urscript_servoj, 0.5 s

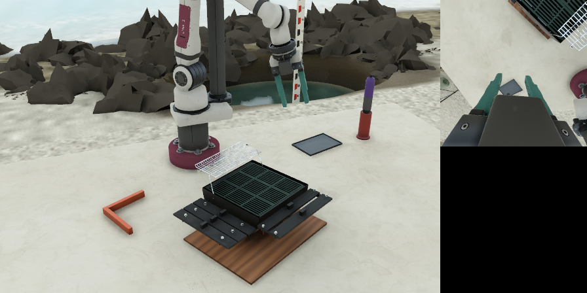R joints -38 0 116 -5 64 43, 241 243 263, 4 25 -97, -47 -85 -24, 50. Camera 1349 -300 773, -85 24 -47, 29 96 -3
servoj([-0.6676, -0.0081, 2.0193, -0.0901, 1.1112, 0.7517])
rq_move(97)

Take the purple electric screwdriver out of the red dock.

servoj([-0.8897, 0.0915, 1.9207, 0.0063, 1.0513, 0.2187])
